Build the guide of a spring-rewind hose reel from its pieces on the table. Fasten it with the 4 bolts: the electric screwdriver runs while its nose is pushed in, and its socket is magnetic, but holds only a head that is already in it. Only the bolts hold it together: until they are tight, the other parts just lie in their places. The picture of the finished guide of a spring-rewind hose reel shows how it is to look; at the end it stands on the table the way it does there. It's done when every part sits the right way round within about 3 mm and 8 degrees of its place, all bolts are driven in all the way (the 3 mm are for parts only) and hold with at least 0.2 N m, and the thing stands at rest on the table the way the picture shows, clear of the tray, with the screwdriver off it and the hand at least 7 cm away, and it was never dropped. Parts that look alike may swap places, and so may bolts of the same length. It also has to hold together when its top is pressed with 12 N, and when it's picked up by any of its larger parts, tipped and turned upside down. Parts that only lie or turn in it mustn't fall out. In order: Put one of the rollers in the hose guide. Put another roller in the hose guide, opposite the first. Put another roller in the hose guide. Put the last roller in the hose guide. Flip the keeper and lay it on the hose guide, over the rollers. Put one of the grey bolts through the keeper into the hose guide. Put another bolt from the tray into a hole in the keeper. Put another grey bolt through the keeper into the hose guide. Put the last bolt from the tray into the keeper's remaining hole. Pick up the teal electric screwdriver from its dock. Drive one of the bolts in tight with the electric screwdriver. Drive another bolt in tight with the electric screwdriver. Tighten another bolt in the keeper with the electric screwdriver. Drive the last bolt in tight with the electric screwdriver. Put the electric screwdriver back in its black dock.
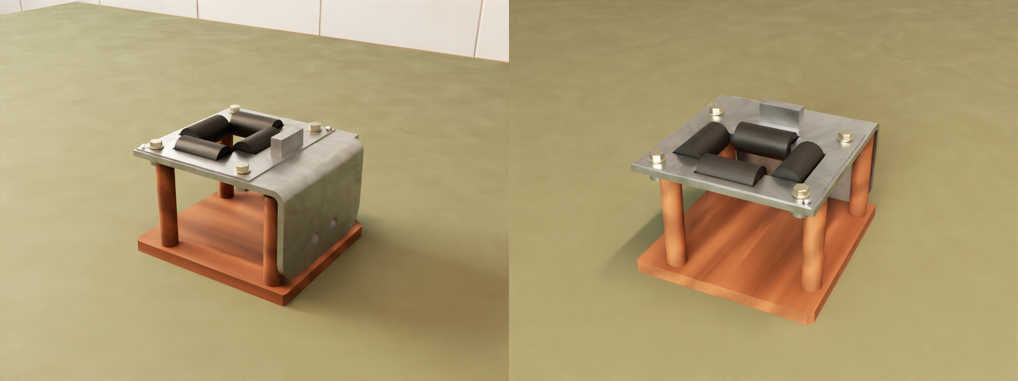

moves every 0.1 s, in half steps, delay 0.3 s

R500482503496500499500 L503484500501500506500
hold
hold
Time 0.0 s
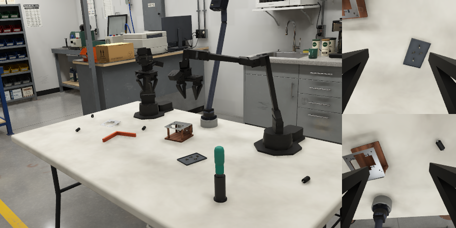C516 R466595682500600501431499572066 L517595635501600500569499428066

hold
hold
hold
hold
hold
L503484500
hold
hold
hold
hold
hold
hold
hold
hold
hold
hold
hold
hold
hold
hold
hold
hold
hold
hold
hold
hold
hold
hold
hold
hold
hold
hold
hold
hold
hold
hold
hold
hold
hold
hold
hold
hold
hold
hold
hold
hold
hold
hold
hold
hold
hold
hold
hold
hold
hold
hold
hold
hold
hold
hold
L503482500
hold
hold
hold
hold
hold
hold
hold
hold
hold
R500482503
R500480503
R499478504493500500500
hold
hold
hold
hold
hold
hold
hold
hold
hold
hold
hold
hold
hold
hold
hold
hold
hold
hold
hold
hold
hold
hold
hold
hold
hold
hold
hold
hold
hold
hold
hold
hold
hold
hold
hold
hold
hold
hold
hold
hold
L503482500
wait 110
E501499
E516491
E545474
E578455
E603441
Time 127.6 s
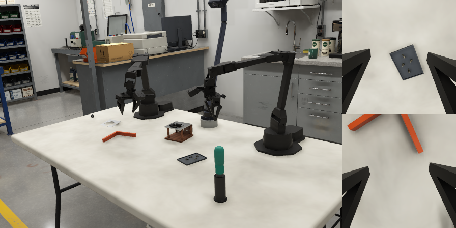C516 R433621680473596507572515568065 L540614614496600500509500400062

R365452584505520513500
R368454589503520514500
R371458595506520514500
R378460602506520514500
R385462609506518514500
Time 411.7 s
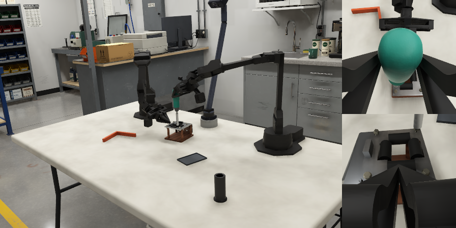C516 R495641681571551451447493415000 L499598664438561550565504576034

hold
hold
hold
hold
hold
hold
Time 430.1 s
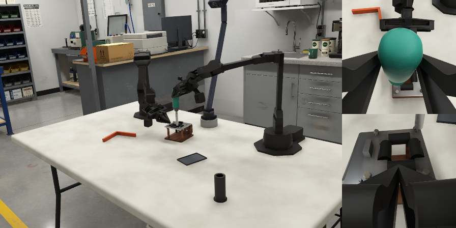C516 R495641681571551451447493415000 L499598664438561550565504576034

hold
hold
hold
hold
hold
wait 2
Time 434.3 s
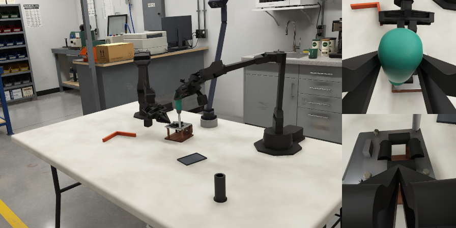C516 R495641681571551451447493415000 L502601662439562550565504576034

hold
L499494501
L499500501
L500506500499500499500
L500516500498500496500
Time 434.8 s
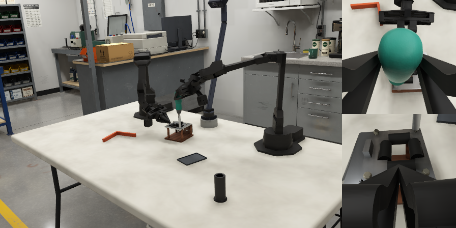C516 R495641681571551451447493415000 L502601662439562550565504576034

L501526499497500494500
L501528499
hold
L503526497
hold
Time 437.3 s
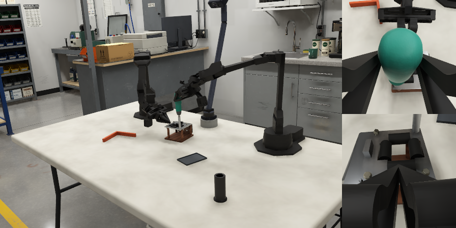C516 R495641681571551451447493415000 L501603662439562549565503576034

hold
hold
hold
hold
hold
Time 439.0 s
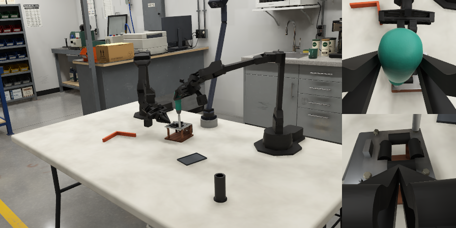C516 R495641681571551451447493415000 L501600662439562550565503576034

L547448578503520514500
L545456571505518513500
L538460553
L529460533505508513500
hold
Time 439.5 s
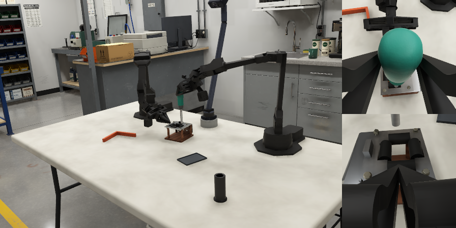C516 R495641681571551451447493415000 L504597670442562553570504572034

hold
hold
hold
hold
hold
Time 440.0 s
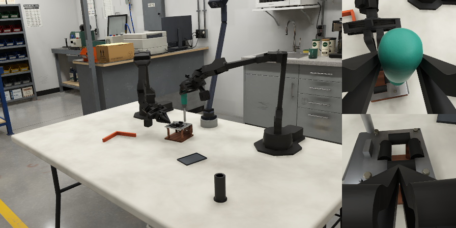C516 R495641681571551451447493415000 L509598679446561558575504566034

hold
hold
hold
hold
hold
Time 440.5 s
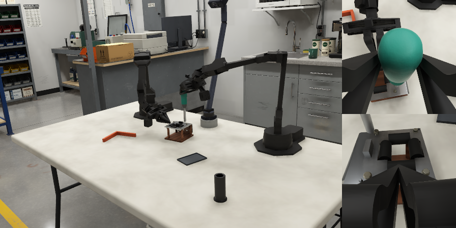C516 R495641681571551451447493415000 L509598679446561558575504566034

hold
hold
hold
hold
hold
hold
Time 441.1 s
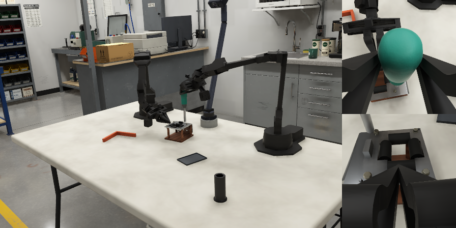C516 R495641681571551451447493415000 L509598679446561558575504566034

hold
hold
hold
hold
hold
hold
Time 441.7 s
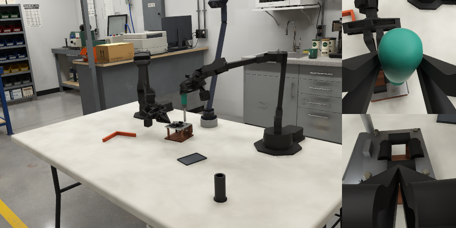C516 R495641681571551451447493415000 L509598679446561558575504566034

hold
hold
hold
hold
hold
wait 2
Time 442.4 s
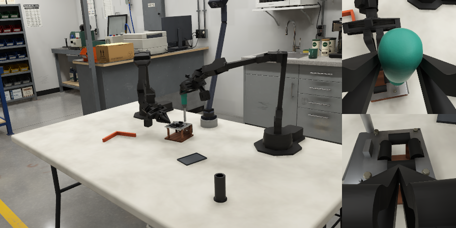C516 R495641681571551451447493415000 L510598679446561558575504566034

hold
hold
hold
hold
hold
hold
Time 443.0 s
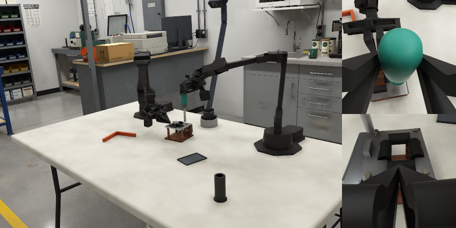C516 R495641681571551451447493415000 L510598679446561558575504566034

hold
hold
hold
hold
hold
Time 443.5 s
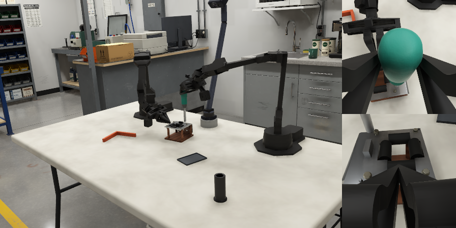C516 R495641681571551451447493415000 L510598679446561558575504566034

hold
L506456500
L503466494504498507500
L500476489503498506500
L494490480503496503500
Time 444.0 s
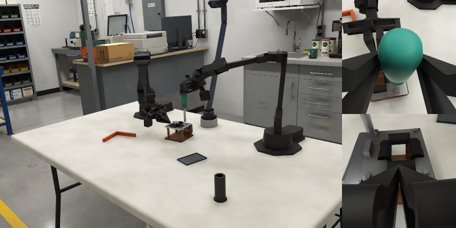C516 R495641681571551451447493415000 L510598679446561558575504566034

L490502476501494501500
L490506479
L490508485
L494506492
L497498497
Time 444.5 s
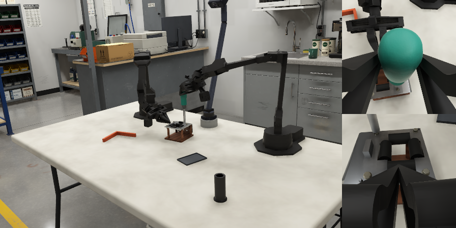C516 R495641681571551451447493415000 L509599676445561557574504567034

L503480500503498506500
L507462501504500510500
L509458503
L513456504
L516456504
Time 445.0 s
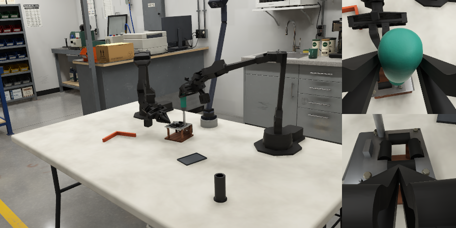C516 R495641681571551451447493415000 L508601675445562556574504568034

L516456504504502510500
L514456503
L514458503
hold
L510460501
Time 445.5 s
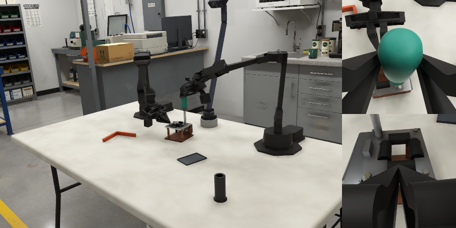C516 R495641681571551451447493415000 L509601675445562557574504567034

L503470500503498506500
L494480497503498503500
L491478497
L489476497
L489470503
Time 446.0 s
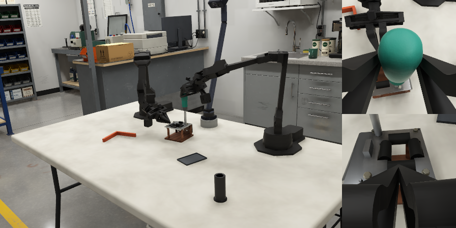C516 R495641681571551451447493415000 L510601675445561557574504567034

L490468507
L493466516
L496468521503502506500
L498470523
L496472521
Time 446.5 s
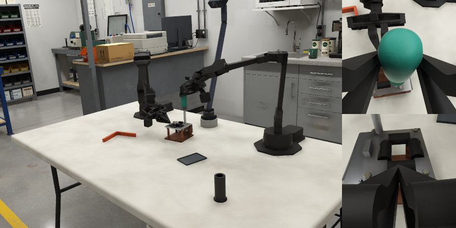C516 R495641681571551451447493415000 L509600675445562557574504567034

hold
hold
hold
hold
hold
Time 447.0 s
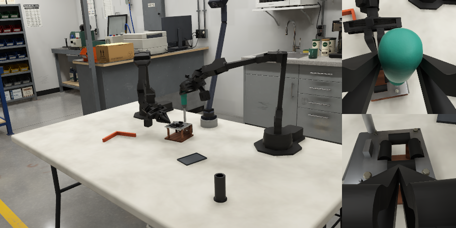C516 R495641681571551451447493415000 L509598678446561557575504566034

hold
hold
hold
hold
hold
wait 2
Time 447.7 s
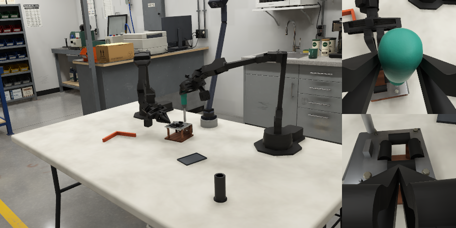C516 R495641681571551451447493415000 L509598678446561557575504566034

hold
hold
hold
hold
hold
hold
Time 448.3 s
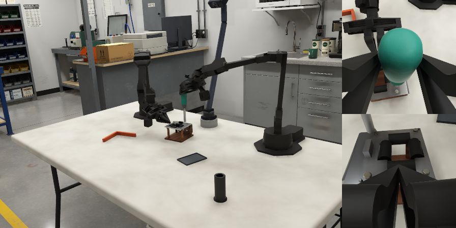C516 R495641681571551451447493415000 L509598678446561557575504566034

hold
hold
hold
hold
hold
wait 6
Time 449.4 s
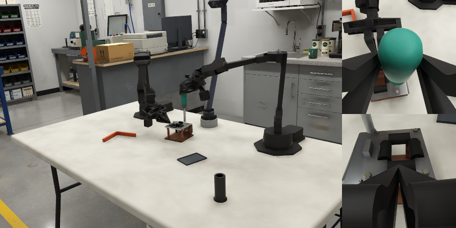C516 R495641681571551451447493415000 L509598678446561557575504566034

hold
hold
hold
hold
hold
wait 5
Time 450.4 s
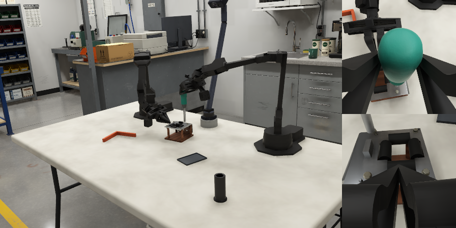C516 R495641681571551451447493415000 L509598679446561557575504566034

hold
hold
hold
L506472500503500506500
L518462498504502510500
L531462496504504510500
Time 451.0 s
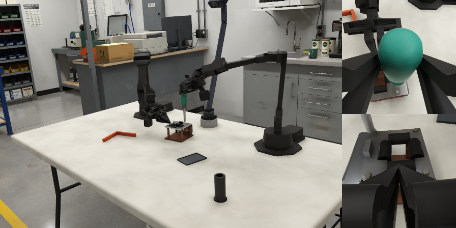C516 R495641681571551451447493415000 L509598679446561557575504566034

L541462495
L539460493504504510500
L532468495
L518484498503502506500
L507500501503500503500
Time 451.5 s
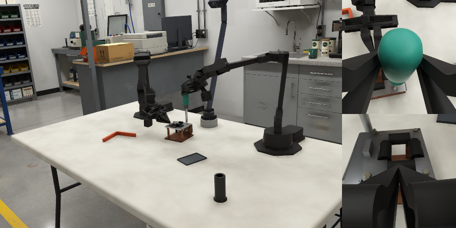C516 R495641681571551451447493415000 L512599678447561558576504565034

L497494500
L491486497503498506500
L489482497503496506500
L486484495
L486484495
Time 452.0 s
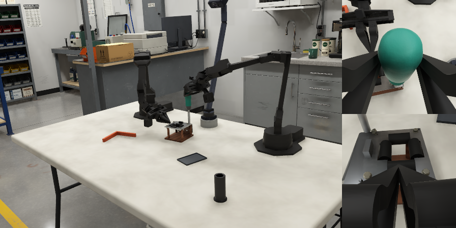C516 R495641681571551451447493415000 L515601678448562559577504564034

L486482495502496504500
L484482496502496504500
L486482495
hold
hold
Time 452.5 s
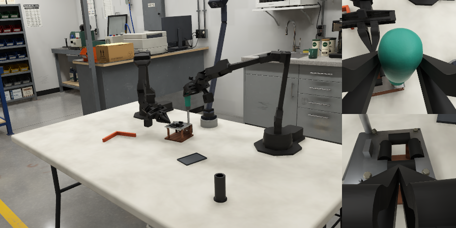C516 R495641681571551451447493415000 L514601678447561559576503565034

L496474499502500507500
L503462500502500510500
L507452501503502511500
L506444503
L502448504502502510500
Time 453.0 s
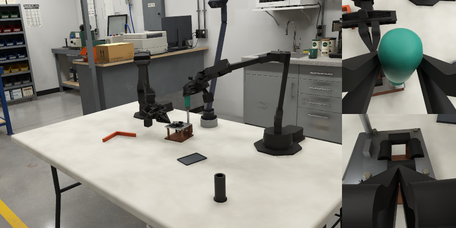C516 R495641681571551451447493415000 L514601678447561558576503565034

L492458506502500507500
L482462507503498506500
L472466509
L471474511503496506500
L475478509
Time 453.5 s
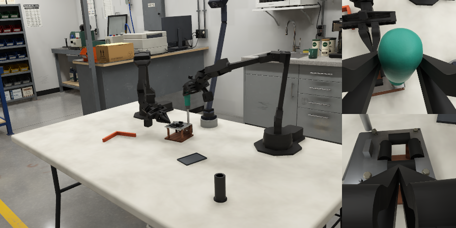C516 R495641681571551451447493415000 L513599678447562558576504565034

L483478506
L487476505
hold
hold
hold
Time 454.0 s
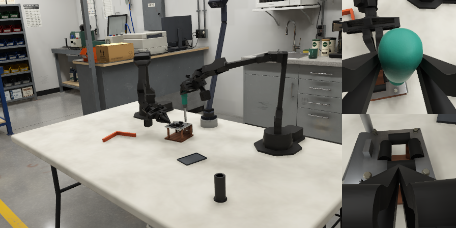C516 R495641681571551451447493415000 L510598679446562557575504566034

hold
hold
hold
hold
hold
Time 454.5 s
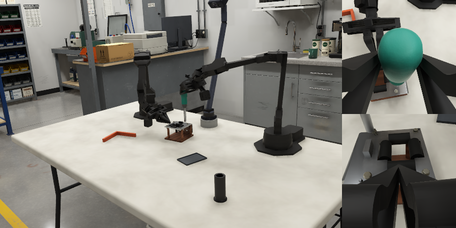C516 R495641681571551451447493415000 L510598679446562557575504566034

hold
hold
hold
hold
hold
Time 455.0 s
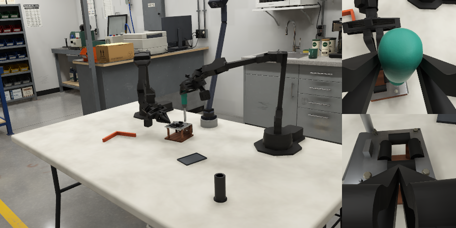C516 R495641681571551451447493415000 L510598679446562557575504566034

hold
hold
hold
hold
hold
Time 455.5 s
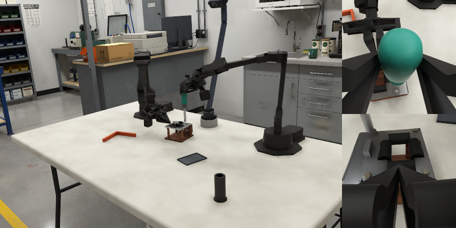C516 R495641681571551451447493415000 L510598679446562557575504566034

hold
hold
hold
hold
hold
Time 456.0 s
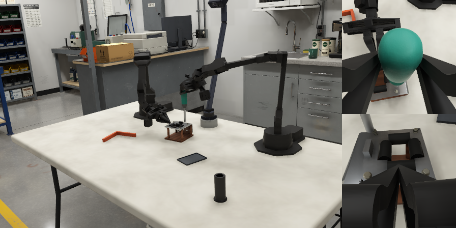C516 R495641681571551451447493415000 L510598679446562557575504566034

hold
hold
hold
hold
hold
